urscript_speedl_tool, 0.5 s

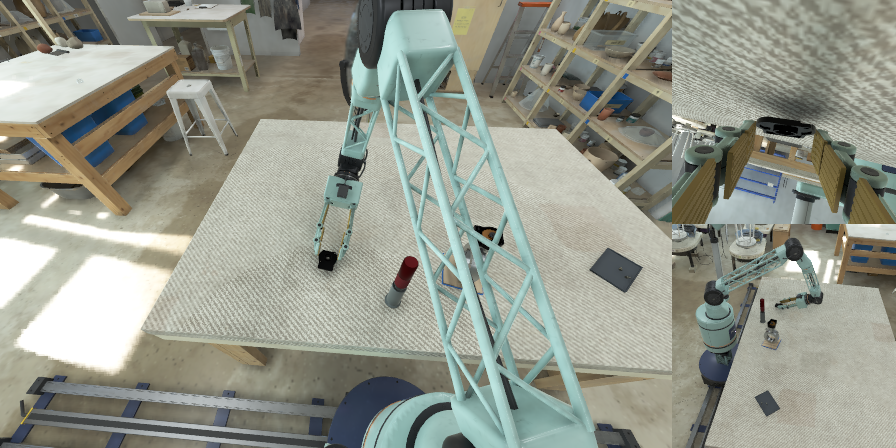R -21 640 424, -22 44 -87, 97 12 -19, 61. Base. Head 12 50. Camera 686, 0 77 64, 100 0 0

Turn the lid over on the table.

speedl(in_tool([-0.013, 0.006, -0.007, 0.08, 0.08, -0.69]), a=5)
rq_move(181)
set_base([0.000, 0.000, 0.000])
set_head([0.00, 0.00])
